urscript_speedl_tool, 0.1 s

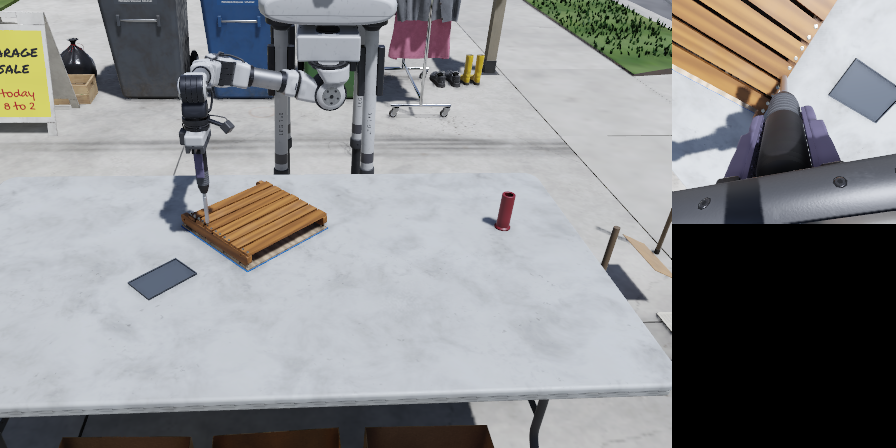R -339 734 1384, 0 100 0, 2 0 -100, 34. Base. Camera 1727, 1 54 84, 100 -2 0

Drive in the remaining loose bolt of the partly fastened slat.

speedl(in_tool([0.000, 0.001, 0.011, 0.00, 0.00, 0.00]), a=5)
rq_move(208)
set_base([0.000, 0.000, 0.00])
